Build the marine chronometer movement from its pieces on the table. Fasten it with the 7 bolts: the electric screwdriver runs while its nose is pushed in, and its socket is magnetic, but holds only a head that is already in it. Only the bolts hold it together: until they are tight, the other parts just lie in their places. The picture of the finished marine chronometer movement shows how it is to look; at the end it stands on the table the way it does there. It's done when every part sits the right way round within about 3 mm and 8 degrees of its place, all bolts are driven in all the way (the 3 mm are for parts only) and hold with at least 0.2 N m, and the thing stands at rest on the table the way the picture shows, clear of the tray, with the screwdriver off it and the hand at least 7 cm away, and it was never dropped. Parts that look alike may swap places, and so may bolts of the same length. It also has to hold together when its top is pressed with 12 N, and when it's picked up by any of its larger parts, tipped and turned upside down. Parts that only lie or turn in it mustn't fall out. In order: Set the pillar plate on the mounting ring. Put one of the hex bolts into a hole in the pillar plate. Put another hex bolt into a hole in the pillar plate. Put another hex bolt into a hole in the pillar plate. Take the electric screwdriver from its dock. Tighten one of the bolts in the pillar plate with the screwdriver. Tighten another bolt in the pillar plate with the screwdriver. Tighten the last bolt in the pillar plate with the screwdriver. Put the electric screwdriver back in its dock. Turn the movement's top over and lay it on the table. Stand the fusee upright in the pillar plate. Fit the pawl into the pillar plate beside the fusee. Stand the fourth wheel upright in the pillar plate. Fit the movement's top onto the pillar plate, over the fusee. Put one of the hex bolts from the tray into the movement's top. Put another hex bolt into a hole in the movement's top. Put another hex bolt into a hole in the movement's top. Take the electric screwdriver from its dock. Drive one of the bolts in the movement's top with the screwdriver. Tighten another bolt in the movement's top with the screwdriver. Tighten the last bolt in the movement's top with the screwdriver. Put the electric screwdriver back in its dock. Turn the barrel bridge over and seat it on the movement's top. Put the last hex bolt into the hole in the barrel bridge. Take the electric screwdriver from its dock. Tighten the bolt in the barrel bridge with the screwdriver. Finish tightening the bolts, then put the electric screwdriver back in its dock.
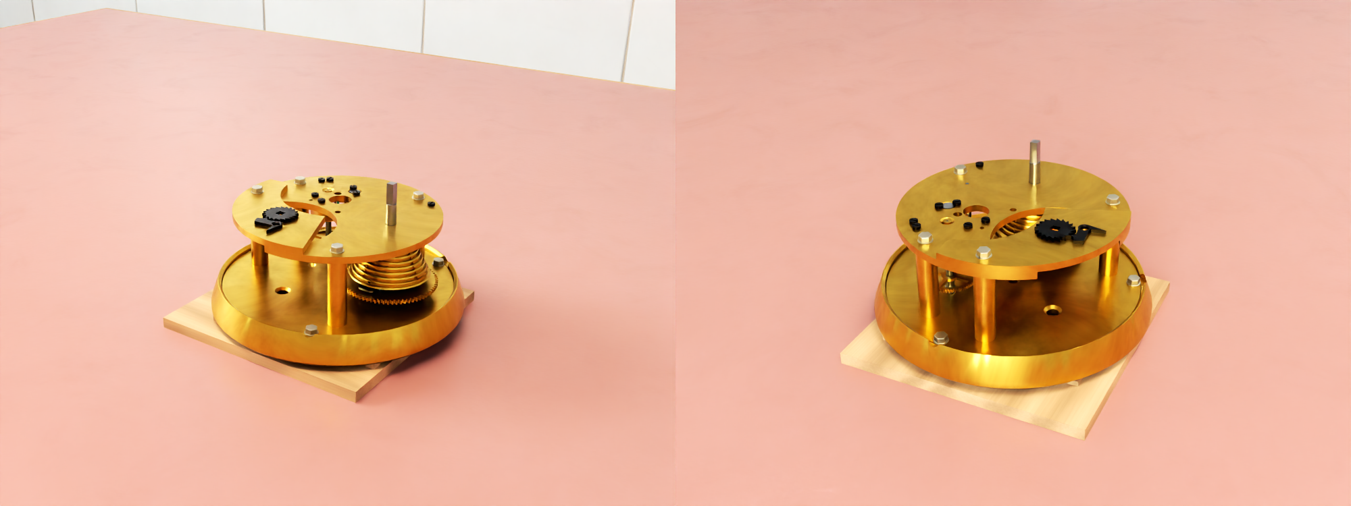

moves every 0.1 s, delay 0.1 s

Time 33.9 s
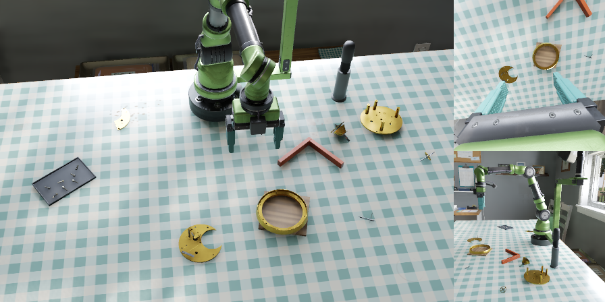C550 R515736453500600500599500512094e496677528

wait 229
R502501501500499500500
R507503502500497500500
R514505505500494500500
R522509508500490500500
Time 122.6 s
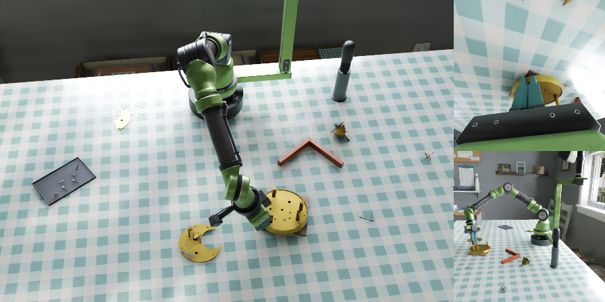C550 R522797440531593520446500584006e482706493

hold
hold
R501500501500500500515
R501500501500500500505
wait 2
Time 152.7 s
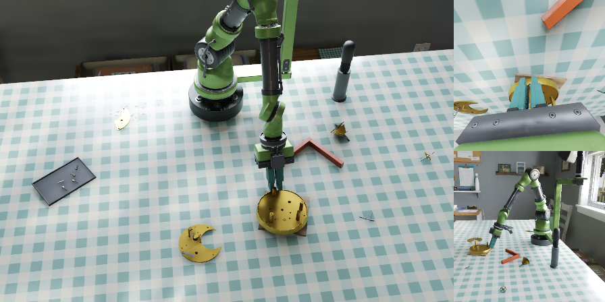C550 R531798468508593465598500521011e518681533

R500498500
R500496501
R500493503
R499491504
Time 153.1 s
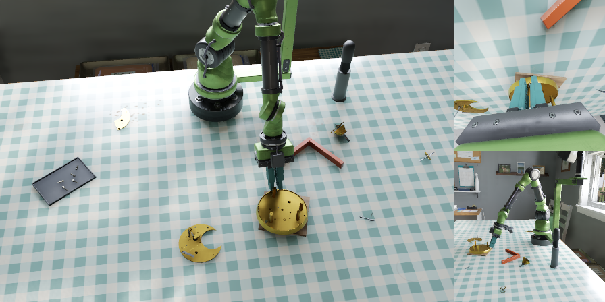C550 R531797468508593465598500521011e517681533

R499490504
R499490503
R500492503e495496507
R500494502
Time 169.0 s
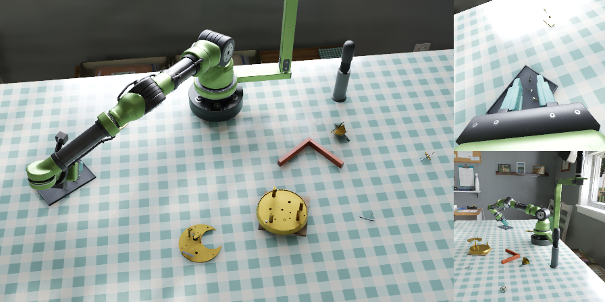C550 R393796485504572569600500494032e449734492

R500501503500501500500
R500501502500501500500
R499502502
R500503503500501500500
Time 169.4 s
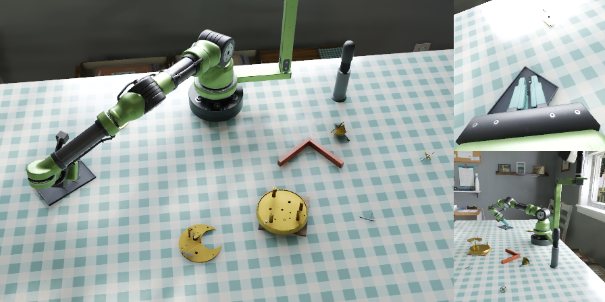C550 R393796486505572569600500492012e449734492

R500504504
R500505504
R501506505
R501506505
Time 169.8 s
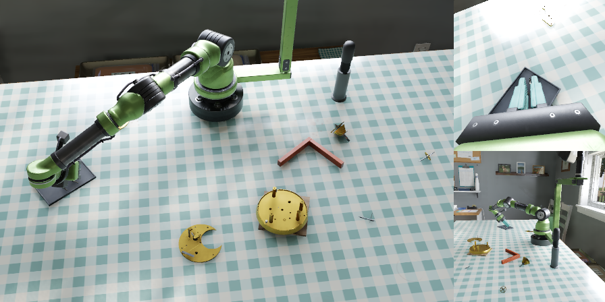C550 R393798488506572569600500491012e449734492

R500505504
R500503503
R500502503
hold
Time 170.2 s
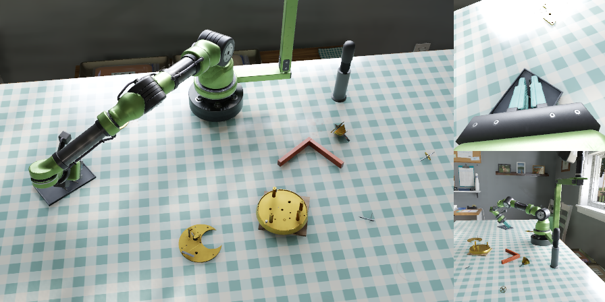C550 R393800490506572569600500491012e450733492

hold
R500501500500500500488
hold
hold
hold
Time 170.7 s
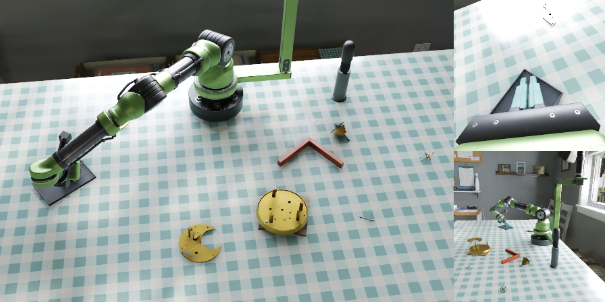C550 R393800490506572569600500491006e450733492

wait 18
R500499500
R501496500
R504490496500501502500
R508483492499502504500
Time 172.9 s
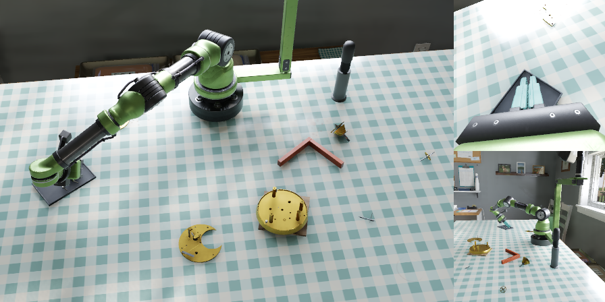C550 R393799490506572569600500491006e450732492

R515479486498504506500
R522477480497505509500
R529477475496506511500e532479492
R534478472495507512500
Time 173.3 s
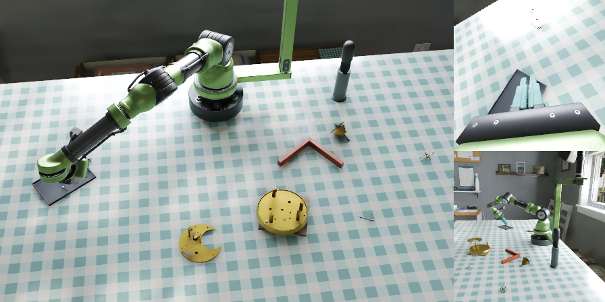C550 R401790483502575566598511485006e457725490

R537481470495508513500
R539483470495509513500
R540486470494509513500
R542489470493509513500
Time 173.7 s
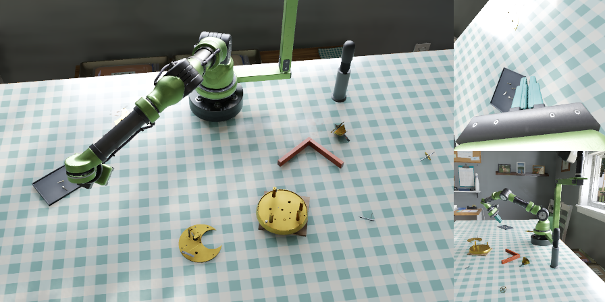C550 R417782470494580560591529471006e473717488

R543491472493509513500
R544492474493509513500
R544492476493509512500e537496502
R545492478493509512500
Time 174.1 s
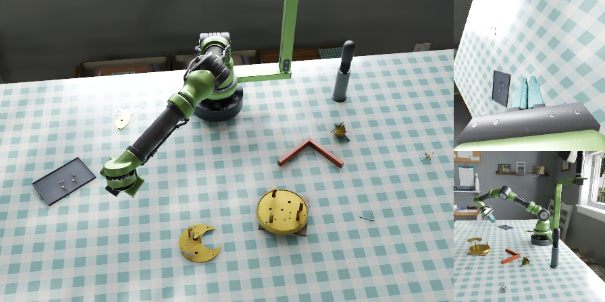C550 R436778458485584552579542456006e489712488

R546493480492510512500
R547494481492510511500
R548495483492509511500
R548498486491509511500
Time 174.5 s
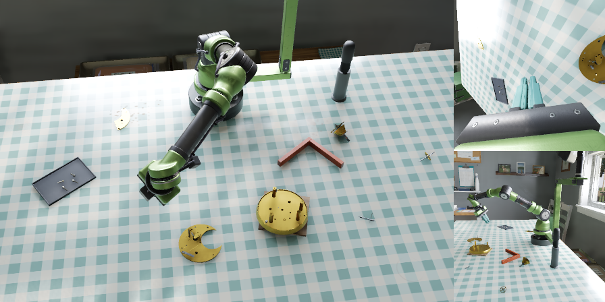C550 R457775449477586545564548440006e505711491

R548499488491510511500
R550500488491510511500e535508510
R551501489491509510500
R550502490490510510500
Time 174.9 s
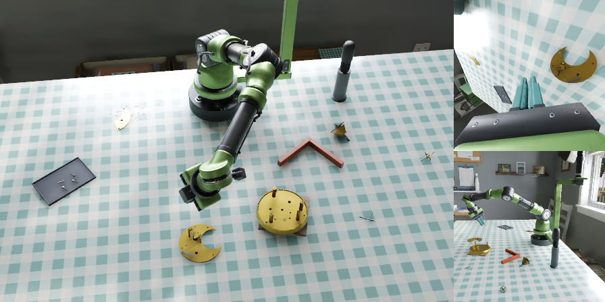C550 R479774444467587536546548425006e520712495

R550502491490510510500
R550502493490509510500
R549503496490509509500
R548504497489510509500e526517512
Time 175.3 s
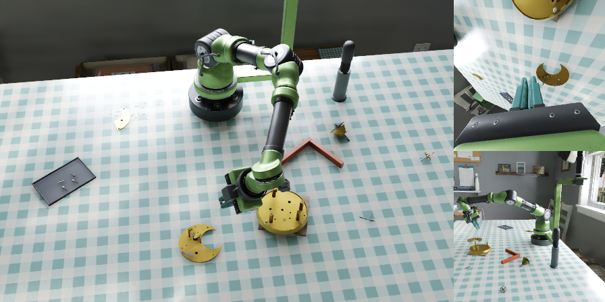C550 R503775441458586527525540412006e535718502

R548505499489510509500
R550507501489509508500
R550508503489509508500
R549509505488509508500
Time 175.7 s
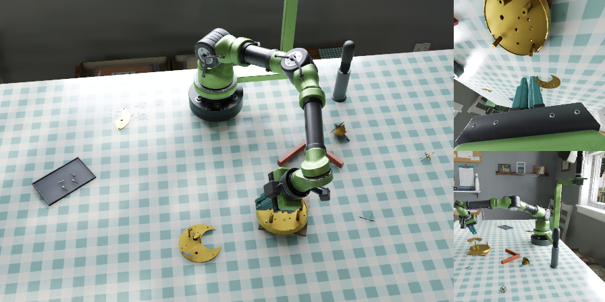C550 R522778441451585520510528405006e543724506

R547512507488509508500
R545515508488508507500
R540518508489507506500
R534521508491506505500
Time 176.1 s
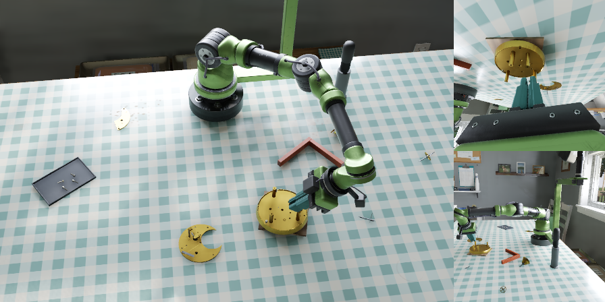C550 R542783444443582512495511401006e550733511

R524522507493505504500
R513521505495504502500
R504516502497502501500
R499511501e503509503
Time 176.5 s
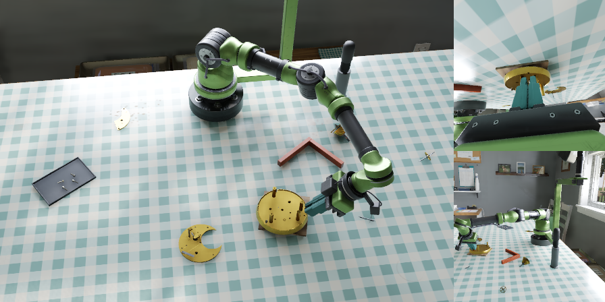C550 R551792447440579508487500401006e553741512

R498506501
R499503500
hold
hold
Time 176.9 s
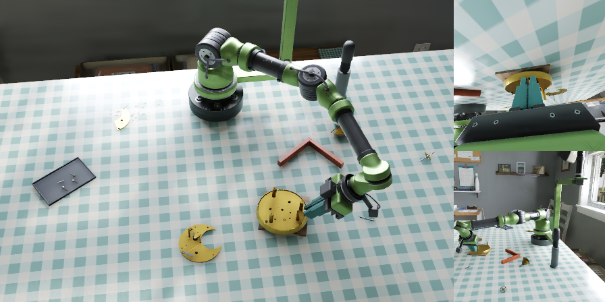C550 R551795447439579507488500401006e554743514

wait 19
R500501500
R500502500
R500503500
R501502499
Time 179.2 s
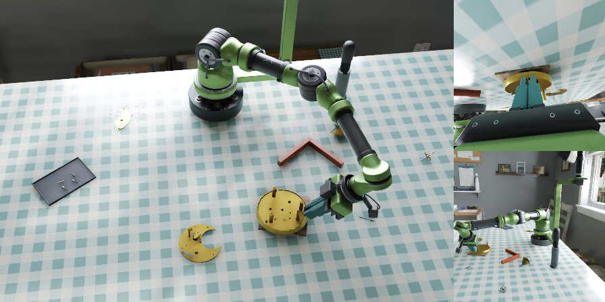C550 R551795447439579508488500401006e554744513

R501502499
R500502500
R500502501
hold
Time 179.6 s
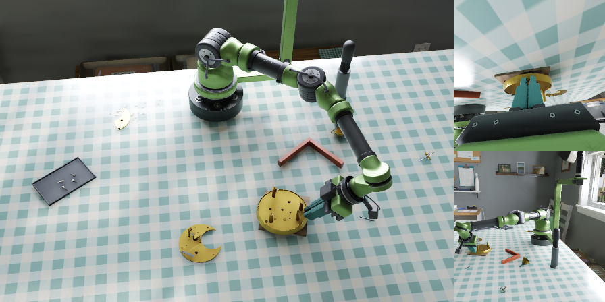C550 R551796446439579508488500401006e554744513

R500502501
hold
R500503500
hold
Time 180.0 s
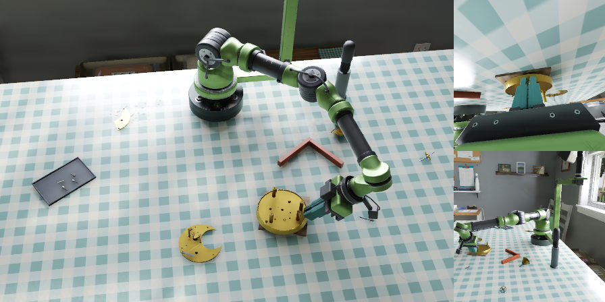C550 R551797447439579507488500401006e554744513

R500500500
hold
hold
hold
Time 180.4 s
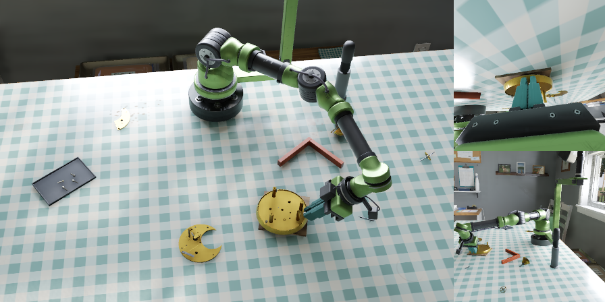C550 R551797447439579508488500401006e554745513

hold
hold
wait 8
R500500500500500500514
R500500500500500500505
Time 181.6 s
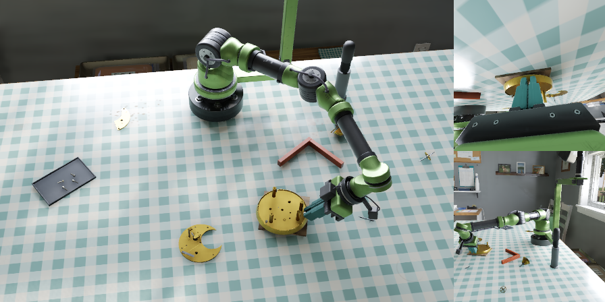C550 R551797447439579507488500401006e554744513

hold
hold
hold
hold
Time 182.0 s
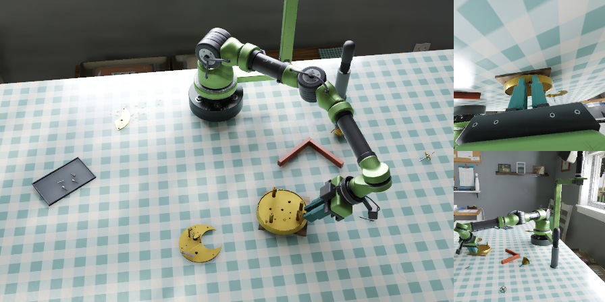C550 R551797447439579507488500401011e554744513

hold
R501499500
R503497499
R504494499
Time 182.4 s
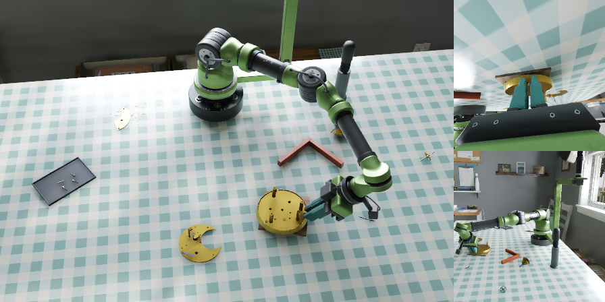C550 R551796447439579507488500401011e554744513

R505492499
R507492499
R507492499
R505493499
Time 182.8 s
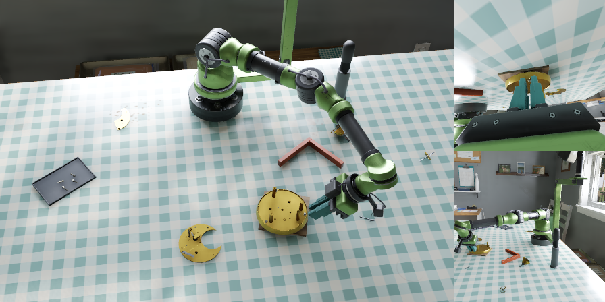C550 R554793446439579507488500401011e552744510

R504495500
R502498500
hold
hold
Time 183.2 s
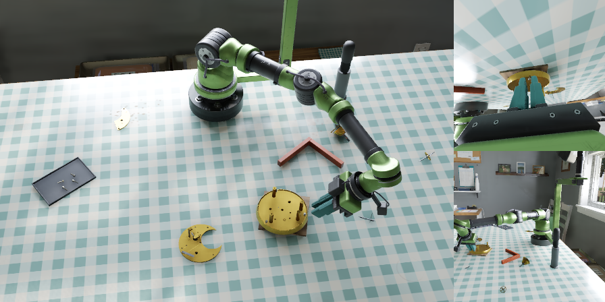C550 R555791446440579507488500401011e551743509

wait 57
R500499500
R501498502502498499500
R503497505504496499540
R505494508506494498540
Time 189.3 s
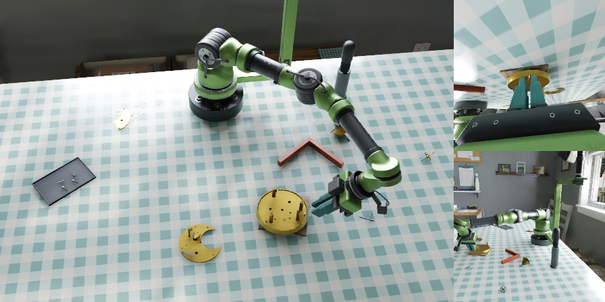C550 R555791447440580508490502401011e552743510

R507490510508491496540
R508487513510489495540
R509487516511487495540
R510488516511486495539
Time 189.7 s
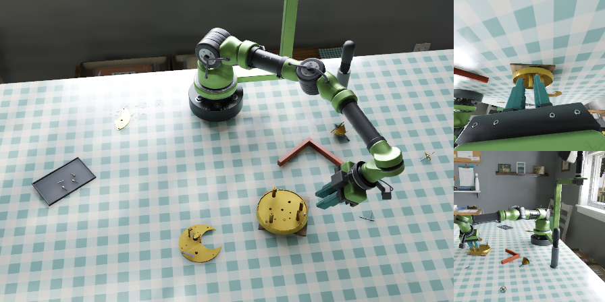C550 R559786453444582510507517402035e554736515

R510489516511487495500
R509489515511487495500
R509490514511486494500
R509491514511486494500
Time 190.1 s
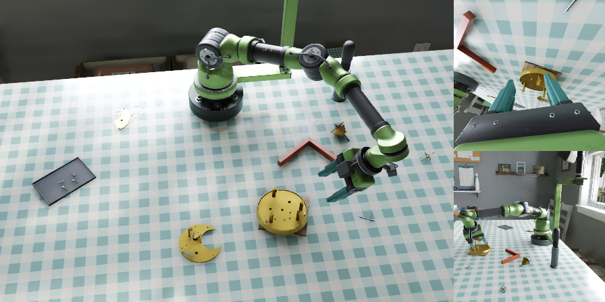C550 R563782458448584512526530408060e555731519

R509491516511486494500e496478506
R508491516510486494500e492474505
R508492515510486494500e491475504
R508493516510486494500e490477503
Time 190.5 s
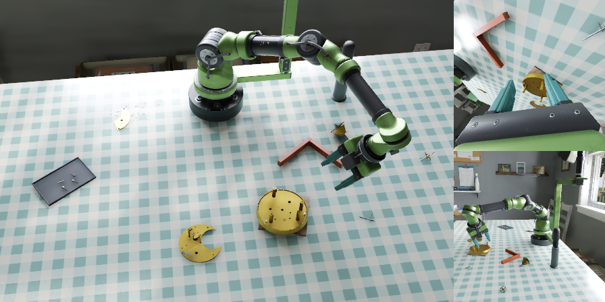C550 R566778465453587515548540422060e554722522

R508492516510486493500e489477502
R509492516510485493500e488479501
R508492516509485493500e487481499
R508492516509486493500e486481498
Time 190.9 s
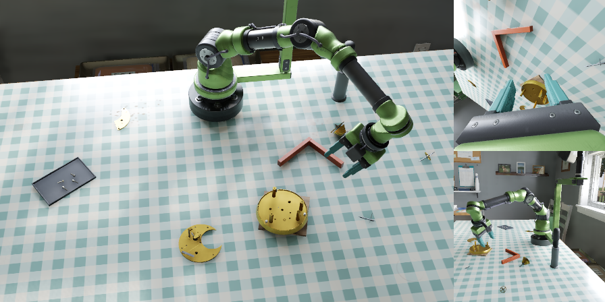C550 R570775472458589518568544442060e549712523

R508492516509486493500
R507492515508485493500
R507493516508485493500e490487502
R507493517508485493500
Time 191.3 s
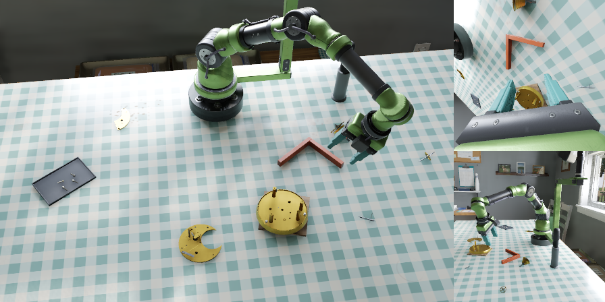C550 R573771479463590521583542465060e544705524

R506493516508485493500
R507493517508485492500
R506492517508485492500
R506492516507485492500
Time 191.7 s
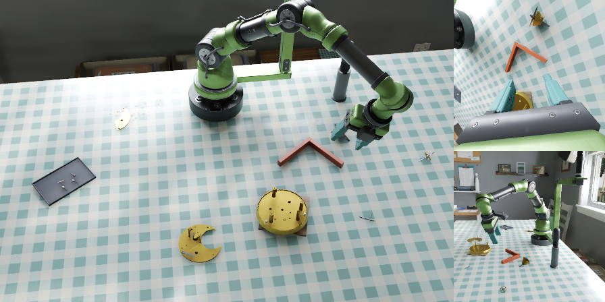C550 R576768486468592524593535490060e540699525

R505494516507485492500
R506494516507485492500
R506493516506485492500
R506494516506485492500
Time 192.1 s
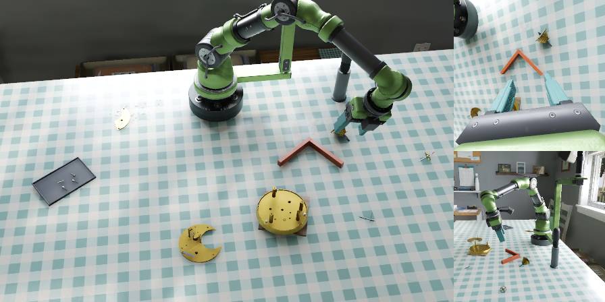C550 R579765493473593527596523515060e537695528

R505494516506485492500
R504495516506485492500
R504494516506485491500
R504494516506484491500
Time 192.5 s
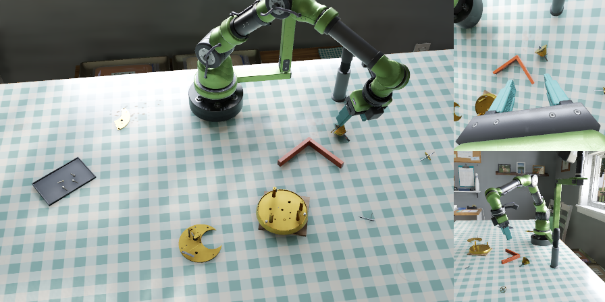C550 R581763501479593530592509539060e533691530

R504494516505484491500
R504494516505485491500
R504495516505485491500
R503494516504485491500
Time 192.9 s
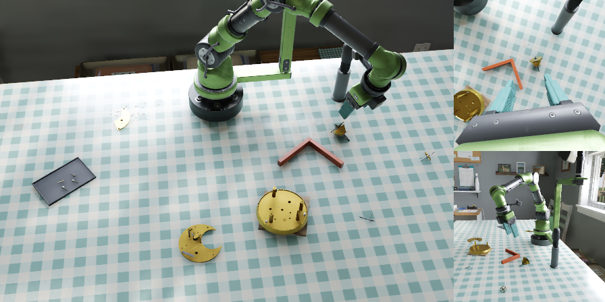C550 R582760508484593533580493559060e530688531

R503494516504485491500
R503495516504484491500
R503495516504484491500
R503495516503485490500
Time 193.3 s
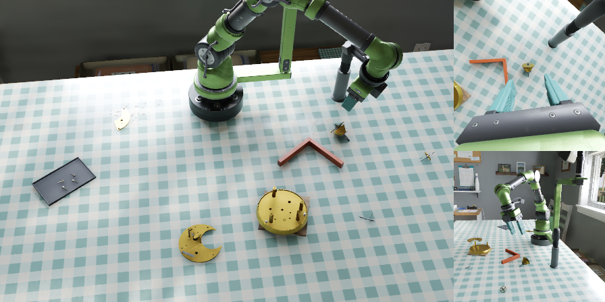C550 R584758515489593535562479576060e526685533

R503496516503485490500
R503496515503485490500
R502496515503485490500
R502495517503485490500
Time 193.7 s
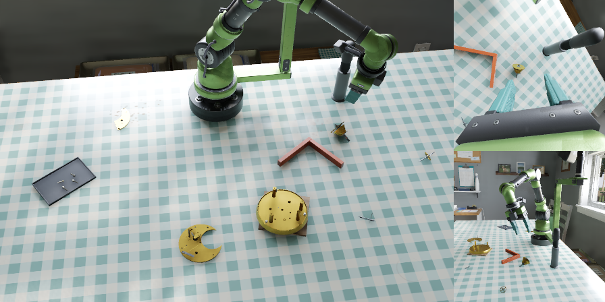C550 R585756522495593538539467586060e522682535

R501496517502485490500
R501496516502484490500
R501496515502485490500
R501496515502485489500
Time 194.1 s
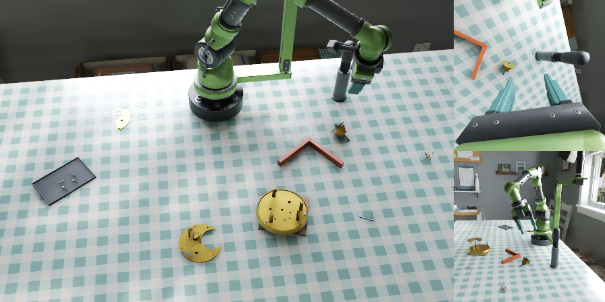C550 R586754529501591540509460591060e517679538

R501496516502485489500
R501497515501485489500
R501497515501485489500
R501497516501485489500
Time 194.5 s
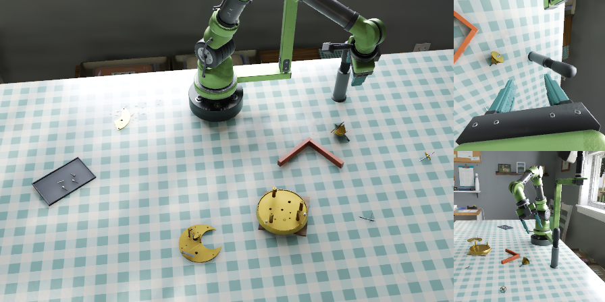C550 R586753535506590543484459590060e514678539

R500497517501485489500
R500497515500486489500
R500497514500486489500
R500497515500485489500
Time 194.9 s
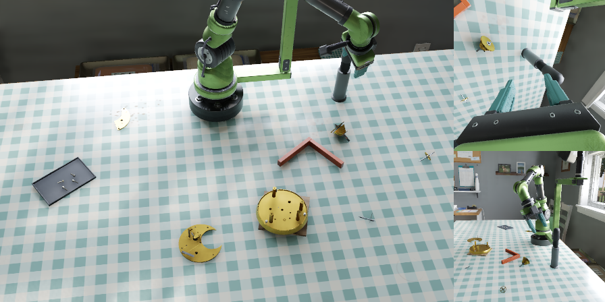C550 R586751542511588545458463583060e511676542

R500498515499485489500
R500499515499486488500
R499500515499486488500
R499500514499486488500
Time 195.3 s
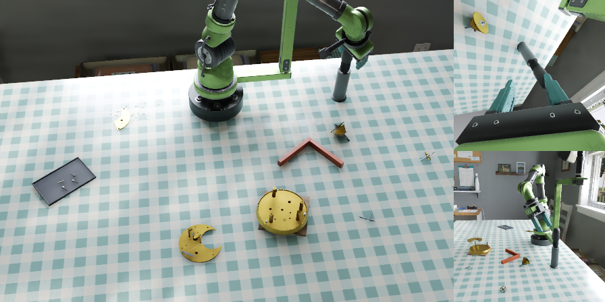C550 R586751549516586548435473571060e507675544

R499500514499486488500
R499501514499486488500
R499502514498486488500
R499502513498488490500
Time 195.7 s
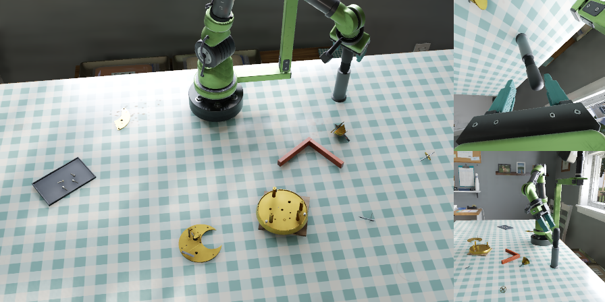C550 R585751555521584550417488555060e504674547

R499502510499491492500
R499501507499493494500
R499501504499495496500
R499500502500498498500
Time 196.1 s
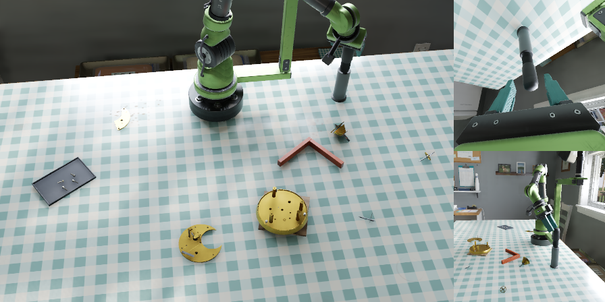C550 R585752559524582551410500543060e502673549

hold
hold
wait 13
R501502501
R502505502
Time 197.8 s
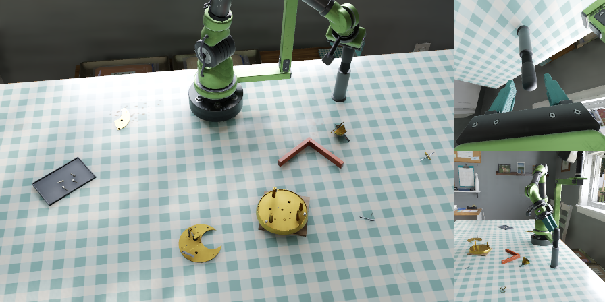C550 R585752559524582552410500543060e502673549

R502508503
R502509504
R502510505
R503510505
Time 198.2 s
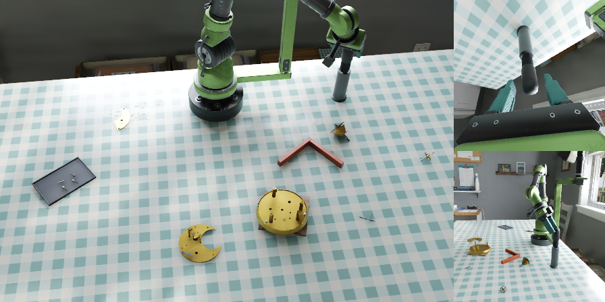C550 R586755561524582552410500543060e504673548

R503510505
R502509505
R502509505
R503509506
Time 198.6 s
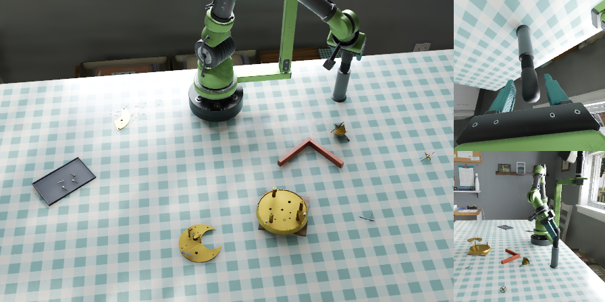C550 R587759563524582552410500543060e506674547

R503509506
R502509505
R502508505
R502506504
